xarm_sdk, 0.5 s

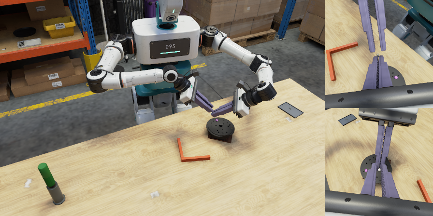R 438 118 175, 19 69 -70, 89 -42 -17, 12. L 446 143 142, -41 -59 -70, -90 41 17, 2. Base. Camera 1249 -288 927, -74 17 -65, 22 98 0
right.set_servo_cartesian([438.0, 117.5, 174.6, -165.9, -44.1, 54.9])
right.set_gripper_position(82)
left.set_servo_cartesian([446.5, 142.7, 142.0, 165.9, -44.2, -104.6])
left.set_gripper_position(12)
base.move(0.0, 0.0, 0.0)

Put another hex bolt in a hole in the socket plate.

right.set_servo_cartesian([443.7, 125.4, 162.7, -165.7, -44.6, 55.3])
right.set_gripper_position(148)
left.set_servo_cartesian([446.7, 142.7, 141.7, 165.9, -44.2, -104.6])
left.set_gripper_position(3)
base.move(0.0, 0.1, 0.0)
